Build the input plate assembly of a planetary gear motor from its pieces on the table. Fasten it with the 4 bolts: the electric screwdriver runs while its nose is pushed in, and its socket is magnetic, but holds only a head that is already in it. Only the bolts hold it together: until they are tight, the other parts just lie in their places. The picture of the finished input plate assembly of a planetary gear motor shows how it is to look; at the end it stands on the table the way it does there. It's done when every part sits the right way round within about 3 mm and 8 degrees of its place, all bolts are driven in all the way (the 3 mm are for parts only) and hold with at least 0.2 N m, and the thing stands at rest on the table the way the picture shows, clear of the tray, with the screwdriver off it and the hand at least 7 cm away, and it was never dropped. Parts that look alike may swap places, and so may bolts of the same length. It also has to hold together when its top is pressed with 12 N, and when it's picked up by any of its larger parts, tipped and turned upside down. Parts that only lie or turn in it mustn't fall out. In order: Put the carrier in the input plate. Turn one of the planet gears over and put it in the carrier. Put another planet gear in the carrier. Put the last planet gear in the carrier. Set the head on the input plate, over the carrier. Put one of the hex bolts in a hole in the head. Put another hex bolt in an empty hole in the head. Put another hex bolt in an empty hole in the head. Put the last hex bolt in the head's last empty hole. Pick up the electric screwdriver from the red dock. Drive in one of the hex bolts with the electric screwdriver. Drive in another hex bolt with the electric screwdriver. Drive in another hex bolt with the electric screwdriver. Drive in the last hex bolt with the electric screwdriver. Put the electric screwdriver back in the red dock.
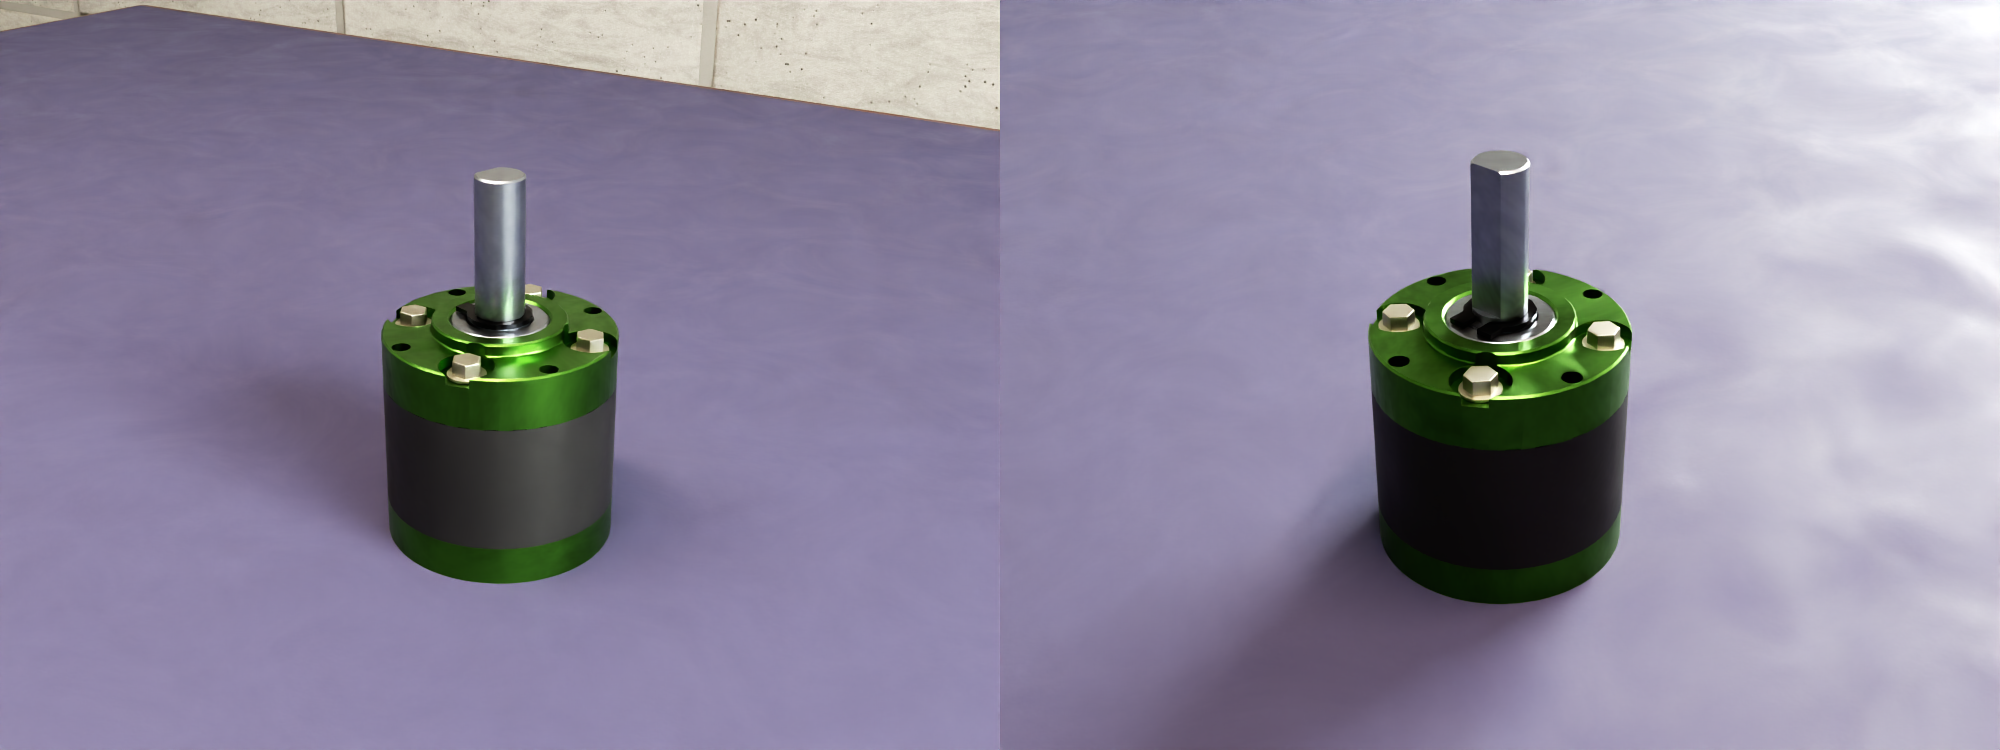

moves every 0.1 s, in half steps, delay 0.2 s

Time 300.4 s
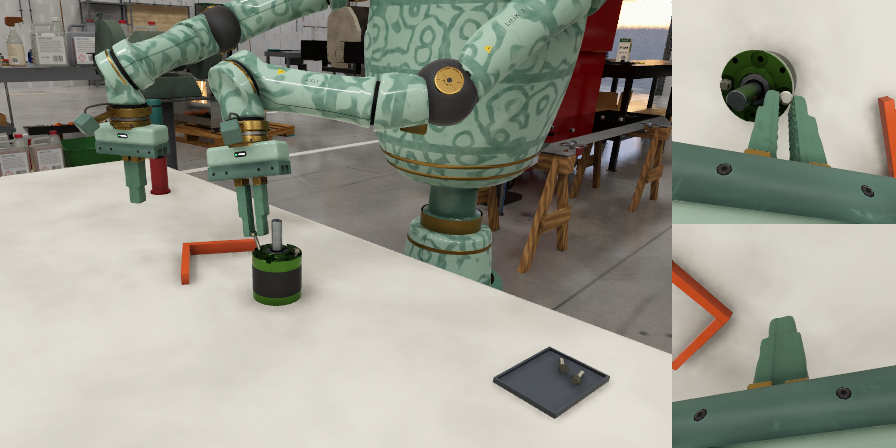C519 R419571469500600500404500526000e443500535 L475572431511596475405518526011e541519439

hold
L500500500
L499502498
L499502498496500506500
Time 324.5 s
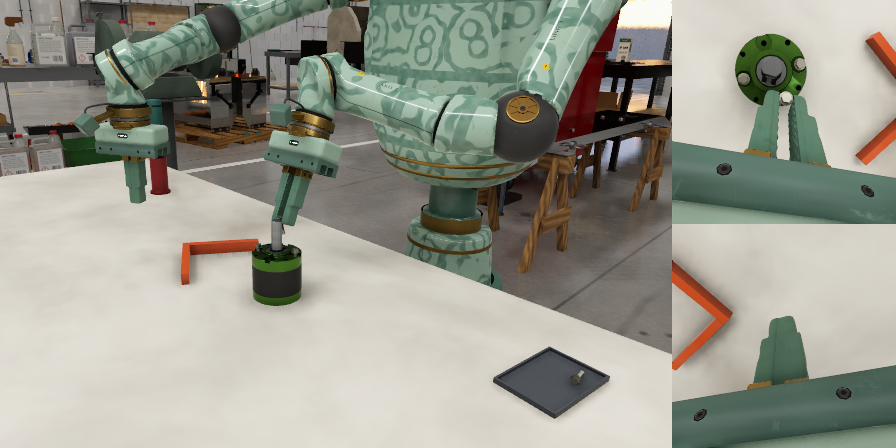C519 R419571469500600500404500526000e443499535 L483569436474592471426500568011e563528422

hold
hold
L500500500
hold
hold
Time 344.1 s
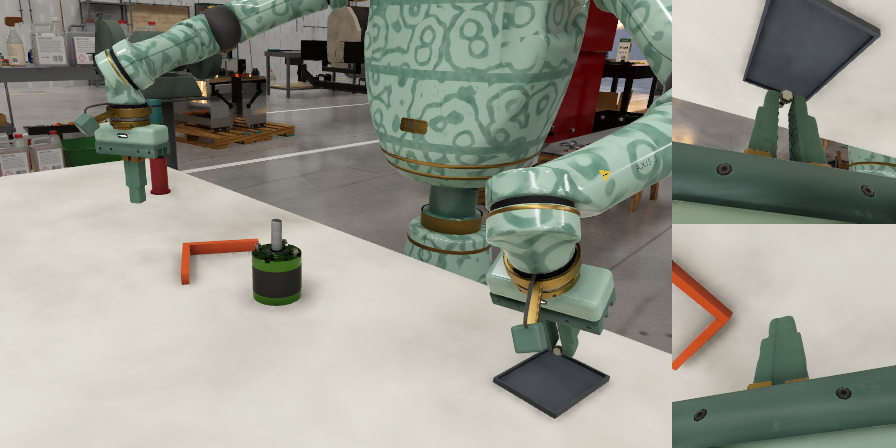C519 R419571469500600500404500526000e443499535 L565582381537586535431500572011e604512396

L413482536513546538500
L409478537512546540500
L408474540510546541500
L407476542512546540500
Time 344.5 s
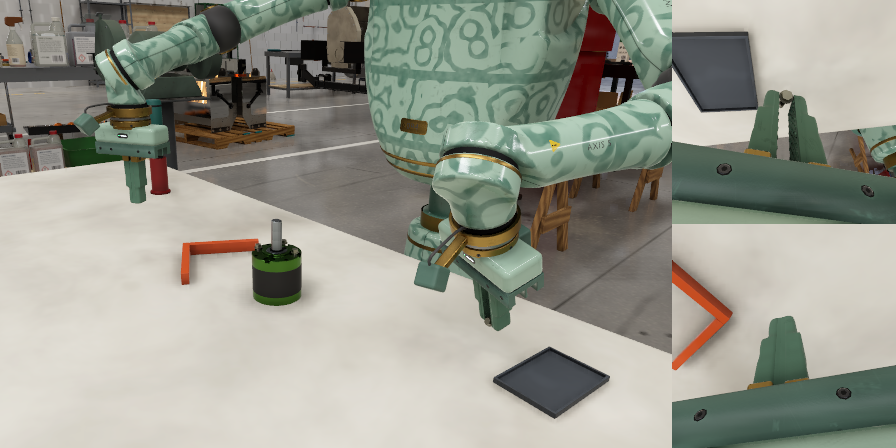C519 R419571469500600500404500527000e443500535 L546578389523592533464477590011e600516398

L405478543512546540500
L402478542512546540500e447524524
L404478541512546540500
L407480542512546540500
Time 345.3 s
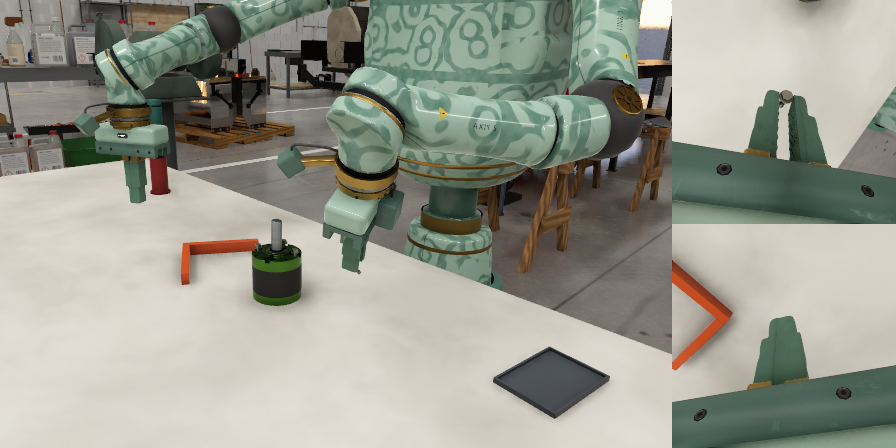C519 R419571469499600500404499526000e443500535 L504568408493589544550465579011e576523407

L421480540509542539500
L438488534507536533500
L455498528506526523500
L467510526502512512500
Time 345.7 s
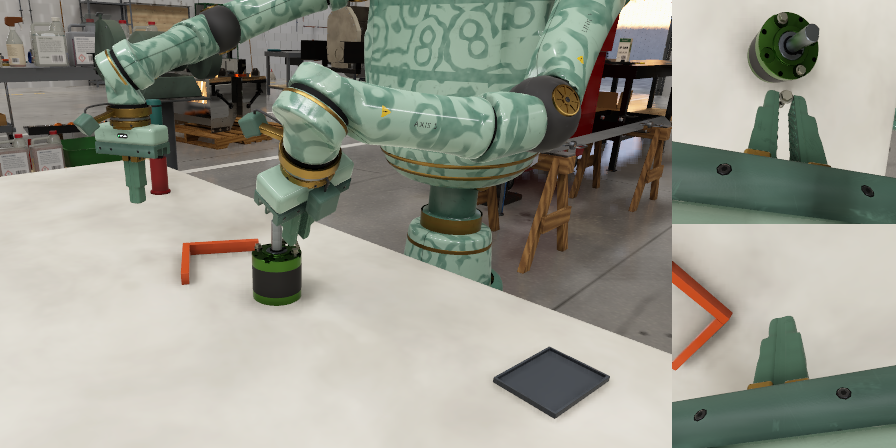C519 R419571469500600500404499526000e443500535 L487564416485582555580478555011e562522414

L474516524
L482522521500500500500
L490518514
L496510506
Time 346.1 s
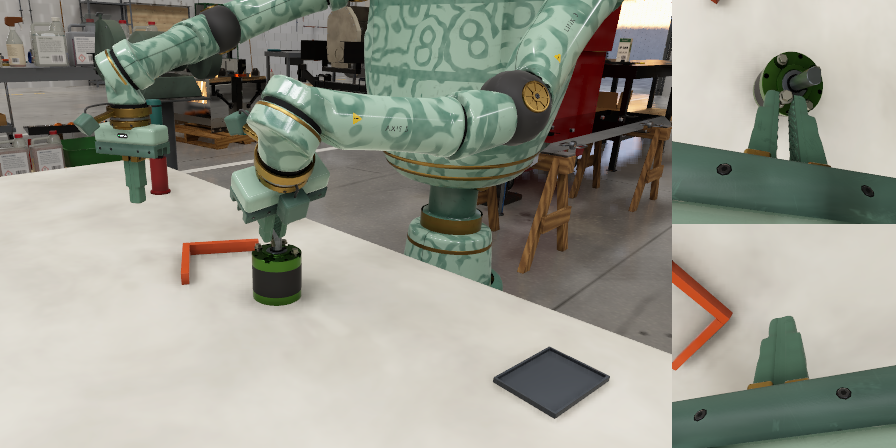C519 R419571469500600500404499526000e443500535 L481568422484580557584481550011e556521418

L501504502
hold
hold
hold
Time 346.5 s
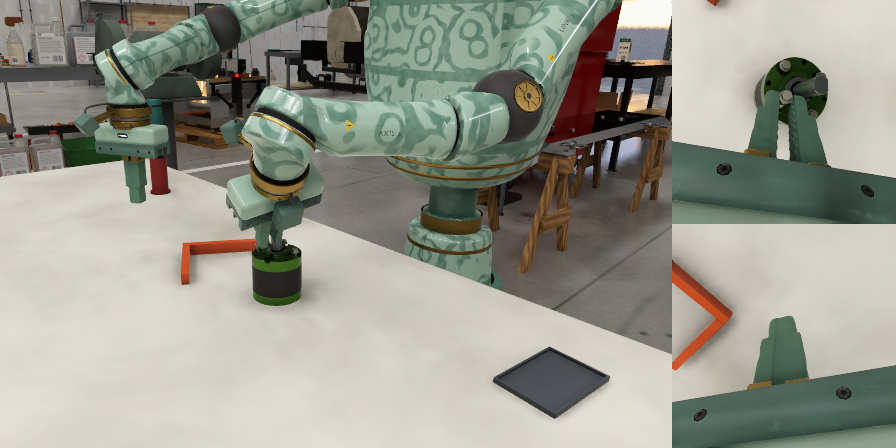C519 R419571469500600500404500526000e443500535 L480569423484580557584481550011e556521419

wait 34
L500502500499500498500
L501508497501500496500
L501510497501500496500
L502510499
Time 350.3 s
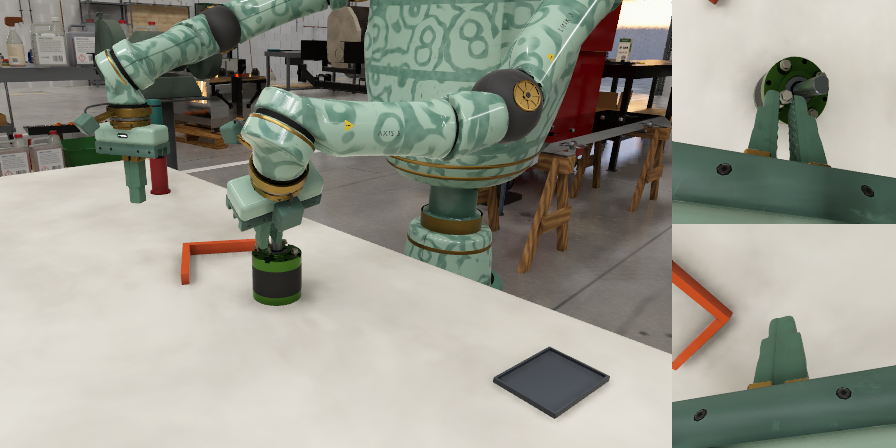C519 R419571469500600500404500526000e443500535 L480570422485580558584479550011e555520419

L500508500
L500506500500498500500
L499504498
L502504499
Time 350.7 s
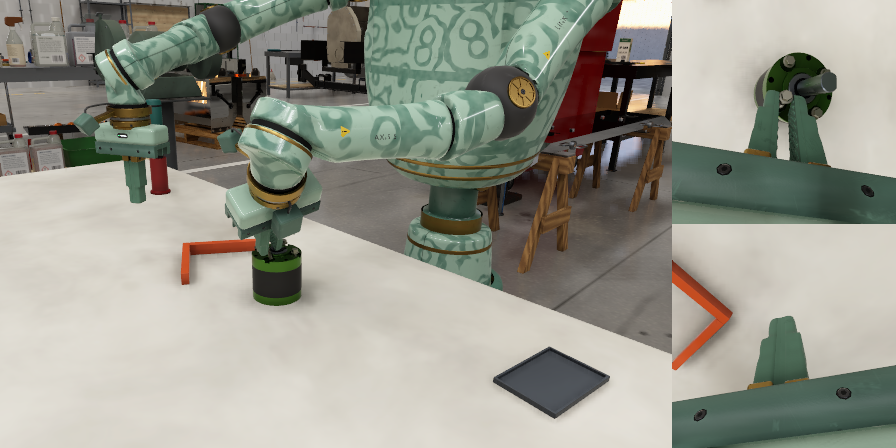C519 R419571469500600500404500526000e443500535 L480572422486580558583478551011e554520419

L501502502
L498502501
hold
L498500501501500502500
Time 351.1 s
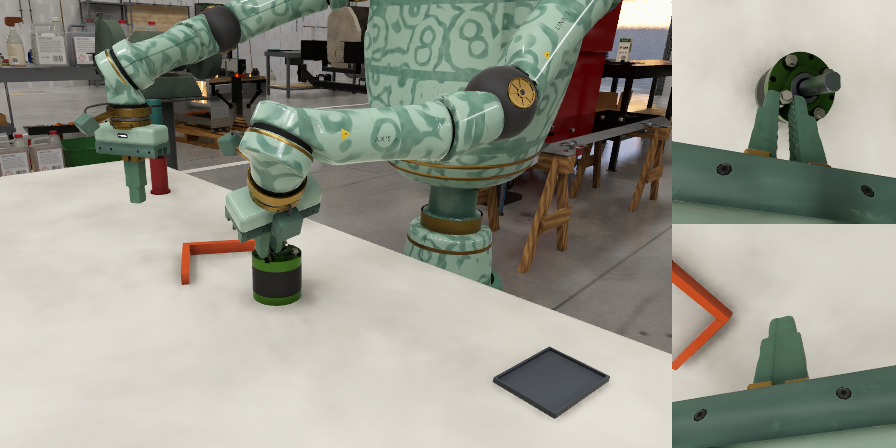C519 R419571469500600500404499526000e443500535 L480573422486580558583478551011e554520420

L500500500504500511500
L503500501508500523500
L506500498510500528500
L506500498512500528500
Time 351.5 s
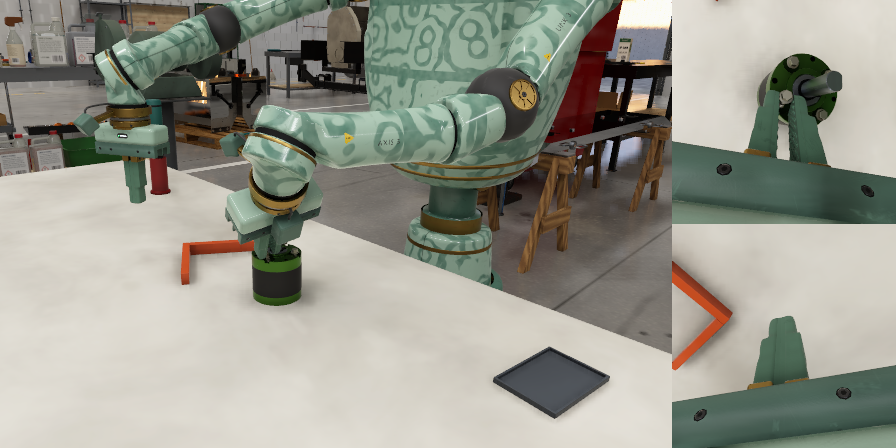C519 R419571469500600500404500526000e443500535 L480573422479577560585484550011e557522420

L504502499510500522500
L504502501506500517500
L504500501503500509500
L502500499501500504500
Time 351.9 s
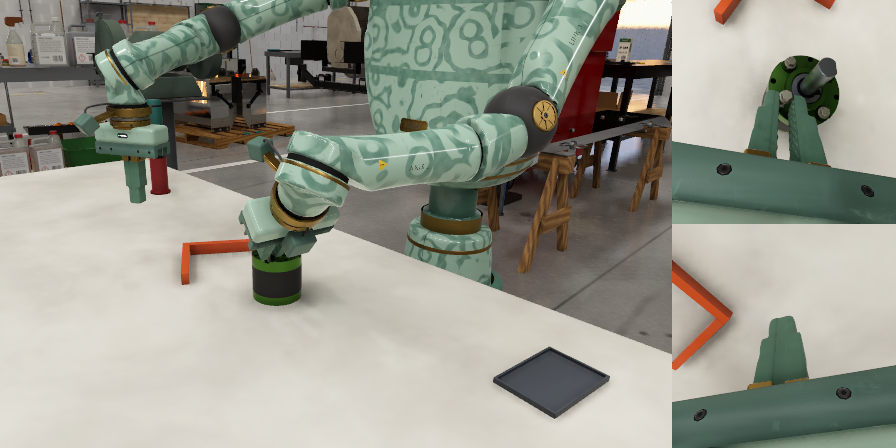C519 R419571469500600500404500526000e443500535 L481573422467568565587496549011e562527421

L500500500
hold
hold
hold
hold
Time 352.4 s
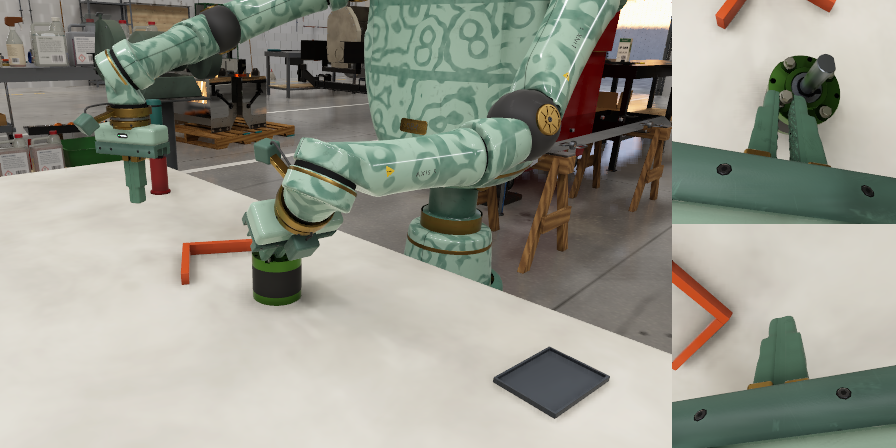C519 R419571469500600500404500526000e443500535 L481573422466567565587497549011e563527421

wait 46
R499498504500500500540 L501500502
R493492517500504500540 L501506502
R484482533500508500540 L501508502500500500514
R472472554500514500533 L501504502500500500506
R466464569500518500500
R460458575500520500500
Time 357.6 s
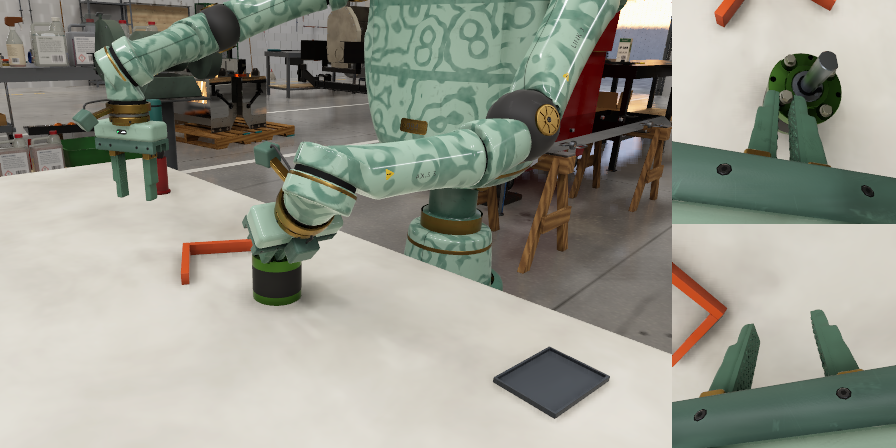C519 R416569474499600500405499531062e441497542 L481574422465567565587497549023e562527421

R458456576500520500500 L501498497
R460458579500520500500 L505486490
R462458581499522498500 L508468480
R460456581499522498500 L512452466
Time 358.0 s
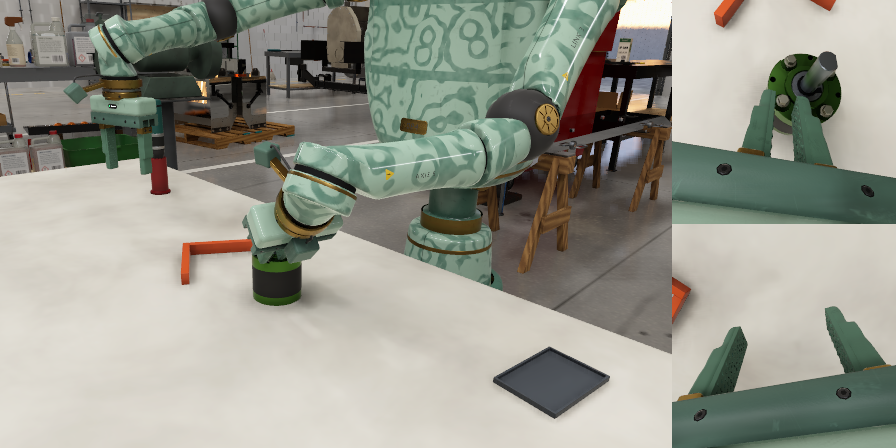C519 R407560491499600500410499545070e439491557 L481574421466567566587496549017e563527420

R460456579502522499500 L512442456
R461458579502522499500 L511434446
R461460579500520500500 L508436444
R459460577500518500500 L507452458
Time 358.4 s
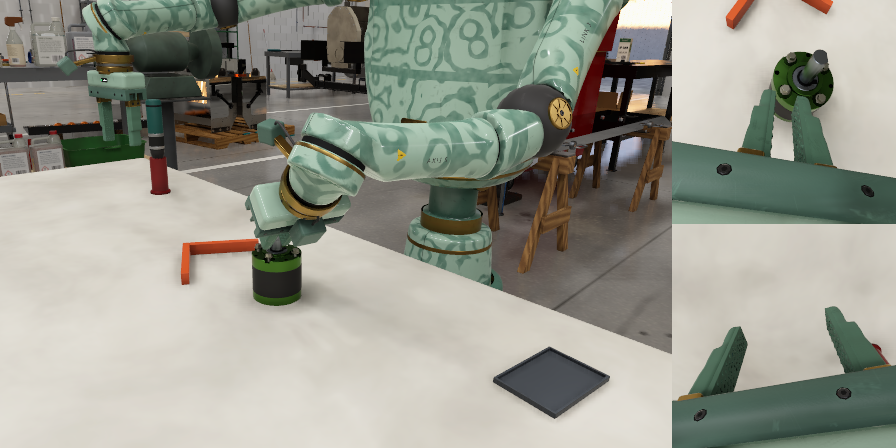C519 R398551508499600500419500559070e440485568 L483563413465567565587497549017e565523414

R459458577500518500500 L505470477
R461456579500518500500 L502486489
R463454578502518499500 L501494496
R463454576502520499500 L502496499
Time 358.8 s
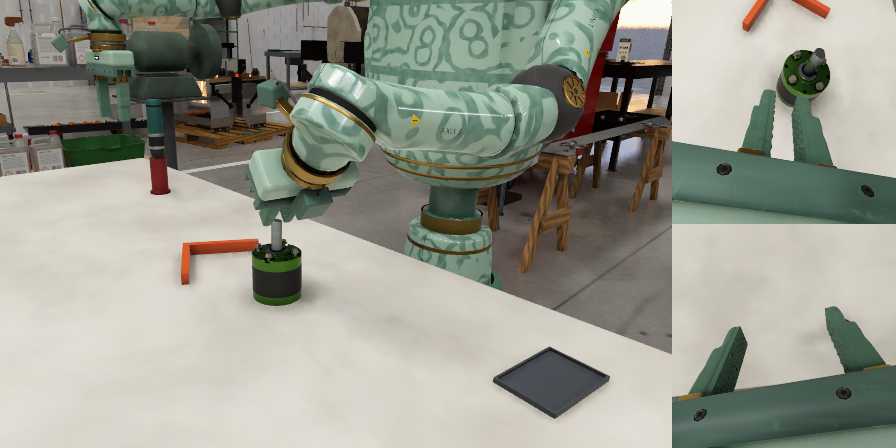C519 R389542525499600499429500570070e442480577 L484554405466567565587497549017e564518409

R461456577501520502500
R459458577501520502500
R462464574500520500500 L500498500
R467476564502518499500
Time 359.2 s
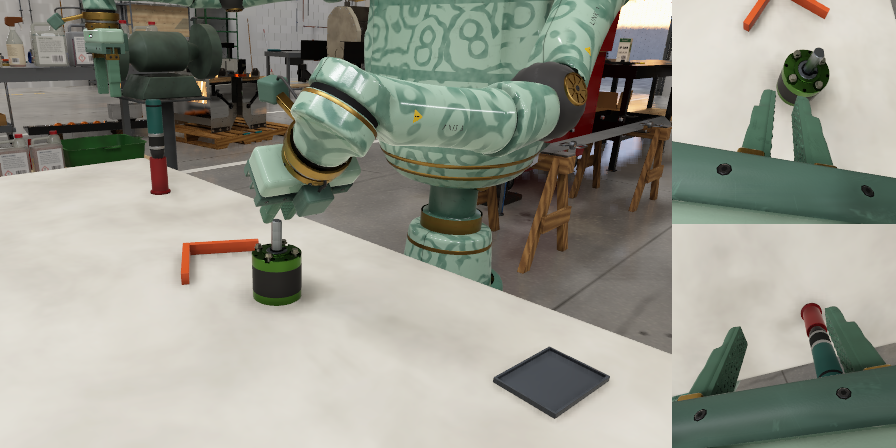C519 R381532543499600500440500580070e443476580 L485554405466567565587497549017e564518409

R473490551503516501500
R485506530
R496514512
R499512503
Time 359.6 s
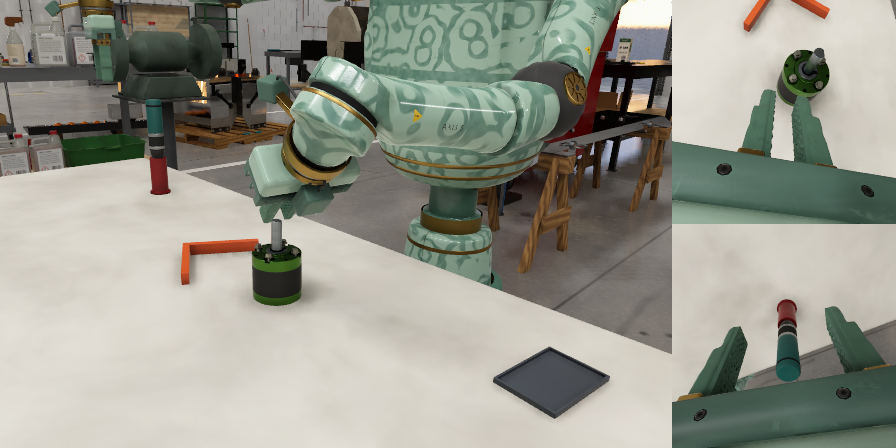C519 R374528555500600500451500587070e442475579 L484554405466567565587497549017e564518409

hold
R503502501500500500500
hold
hold
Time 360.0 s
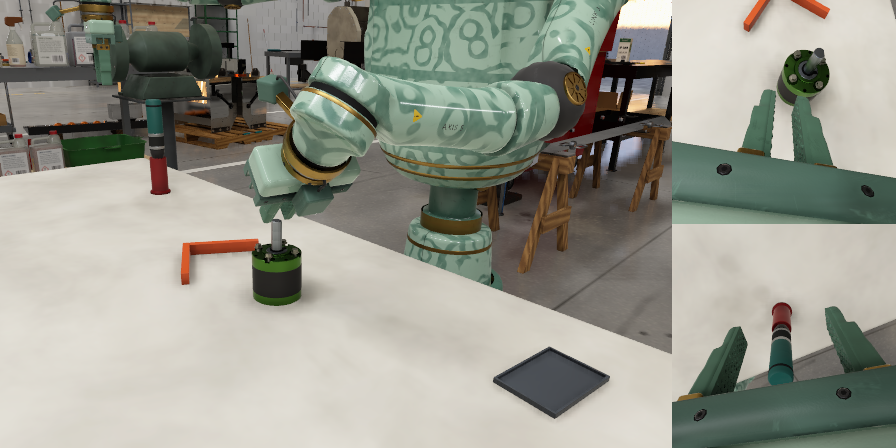C519 R374530556499600500451499587070e442476579 L484554405466567565587497549017e564518409

hold
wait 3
B497502500
B489508500
B478515500
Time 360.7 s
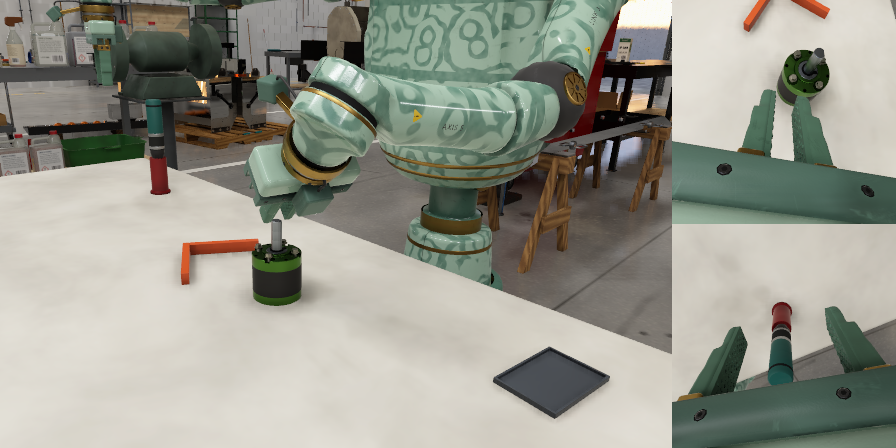C519 R374530556499600500451499587070e443476580 L485554405466567565587497549017e564518409

B468521499
B463525499
B464525500
B470520500
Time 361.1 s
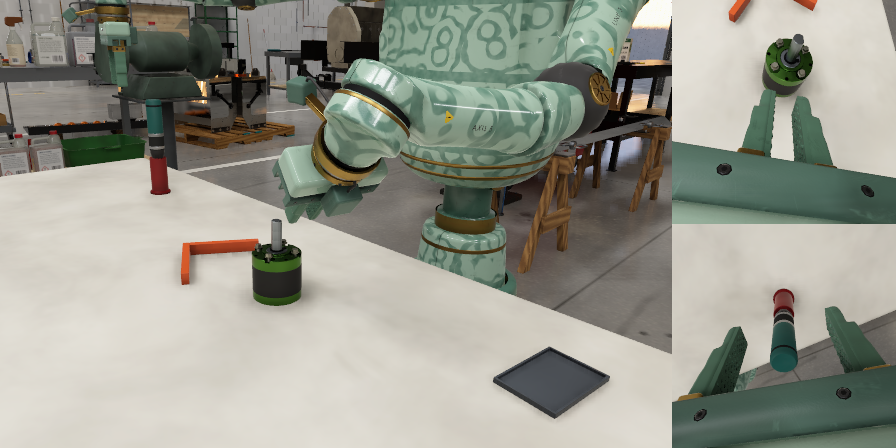C519 R387530559500600500451499587070e458476582 L497554407466567566587496549017e579518412

R496502499 B480513499
hold
hold
hold
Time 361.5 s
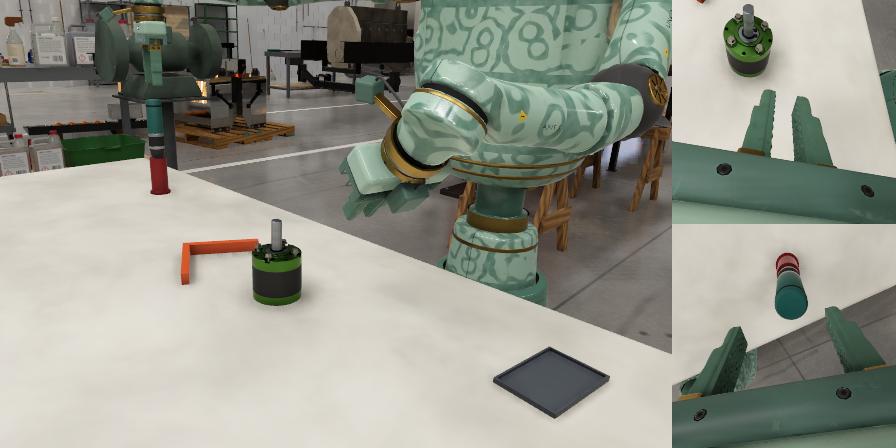C519 R401530561499600500451499587070e469476584 L511553409465567565587497549017e590518413

hold
hold
hold
hold
